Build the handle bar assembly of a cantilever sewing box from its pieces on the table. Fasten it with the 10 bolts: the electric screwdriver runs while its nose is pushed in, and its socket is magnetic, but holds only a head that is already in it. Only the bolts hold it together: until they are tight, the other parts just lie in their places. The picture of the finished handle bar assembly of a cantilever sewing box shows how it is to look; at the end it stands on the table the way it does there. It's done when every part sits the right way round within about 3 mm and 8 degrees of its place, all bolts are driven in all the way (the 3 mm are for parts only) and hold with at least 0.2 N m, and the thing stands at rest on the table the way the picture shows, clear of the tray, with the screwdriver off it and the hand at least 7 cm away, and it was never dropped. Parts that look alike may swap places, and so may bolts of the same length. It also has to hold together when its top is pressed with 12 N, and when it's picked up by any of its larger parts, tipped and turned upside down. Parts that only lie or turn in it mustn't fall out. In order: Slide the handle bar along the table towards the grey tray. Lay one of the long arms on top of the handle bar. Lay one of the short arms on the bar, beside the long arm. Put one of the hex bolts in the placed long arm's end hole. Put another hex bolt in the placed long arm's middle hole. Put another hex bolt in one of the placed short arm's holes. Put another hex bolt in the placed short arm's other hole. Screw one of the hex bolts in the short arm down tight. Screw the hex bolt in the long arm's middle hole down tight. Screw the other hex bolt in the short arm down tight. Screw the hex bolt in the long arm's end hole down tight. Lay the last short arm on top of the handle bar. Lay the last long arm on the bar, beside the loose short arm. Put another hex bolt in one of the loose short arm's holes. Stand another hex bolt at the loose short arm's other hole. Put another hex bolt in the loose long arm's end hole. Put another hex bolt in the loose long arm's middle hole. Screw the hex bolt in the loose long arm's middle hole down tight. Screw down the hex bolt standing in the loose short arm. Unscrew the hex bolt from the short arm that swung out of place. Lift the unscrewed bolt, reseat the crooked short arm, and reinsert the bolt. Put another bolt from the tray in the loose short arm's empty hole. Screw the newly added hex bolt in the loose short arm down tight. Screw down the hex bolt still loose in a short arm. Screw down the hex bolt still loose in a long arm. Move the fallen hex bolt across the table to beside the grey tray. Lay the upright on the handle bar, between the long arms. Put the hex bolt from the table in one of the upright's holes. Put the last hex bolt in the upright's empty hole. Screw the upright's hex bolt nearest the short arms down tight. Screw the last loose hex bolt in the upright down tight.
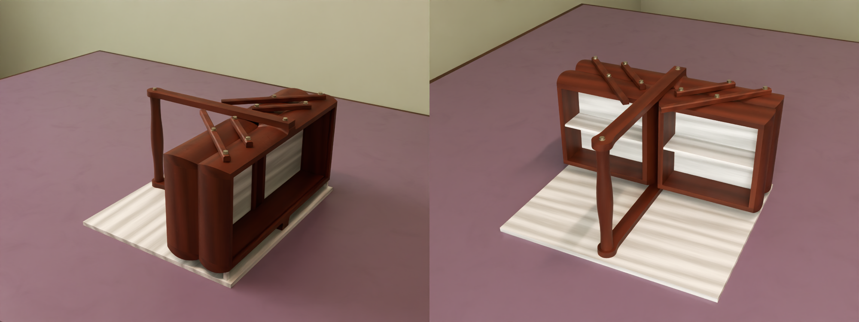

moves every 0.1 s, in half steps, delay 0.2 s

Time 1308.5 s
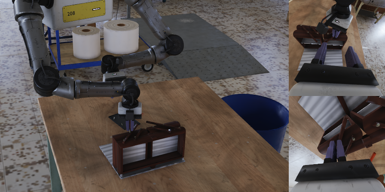C527 R495746652505600500599495510006e413685641 L481723687535537414407500463054e539693762

R491502495500416500500
R494502495500416500500e506470476
R495502493500416500500
R495502493499416502500
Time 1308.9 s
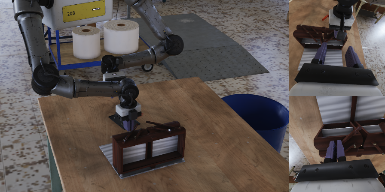C527 R494746653504600503570495571006e413680636 L481723687535537414407500463054e539693762

R495502493499430502500
R497502497502462501500
hold
R500502500500500500500
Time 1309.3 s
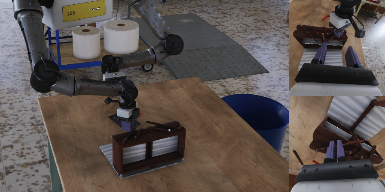C527 R493746652502600504529495596006e414676633 L481723687535537414407500463054e539692762

hold
R500502500500500500500
R497502497500474500500
R497502495500440500500
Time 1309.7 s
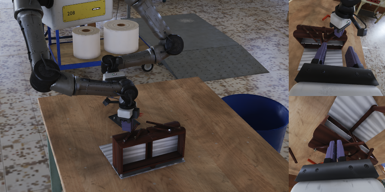C527 R493746652502600504528495596006e414676633 L481723687535537414407500463054e539692762

R498502490499422502500e512474484
R499502492499416502500
R501502493500416500500
R504502493500416500500
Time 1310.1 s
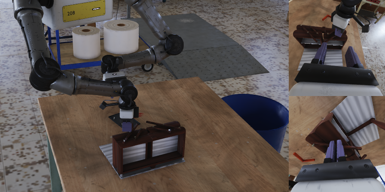C527 R491746651500600504475496597006e416671630 L481723687535537414407500463054e539693762

R504502493500416500500
R505502494500420500500
R503502497500446500500e515482495
R500502500499478502500
